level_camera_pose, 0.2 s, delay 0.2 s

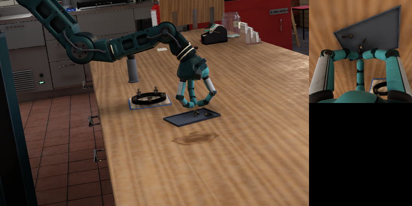R 84 410 1396, 0 100 0, -92 0 39, 14, tips 0 -15 136, 13 8 137, -13 8 137. Base. Camera 1194, -3 27 96, 99 11 0
R521602599500600500408500539014t500500500i500500500m500500500 B500500500

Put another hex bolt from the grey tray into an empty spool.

R521604599500600500408500540014
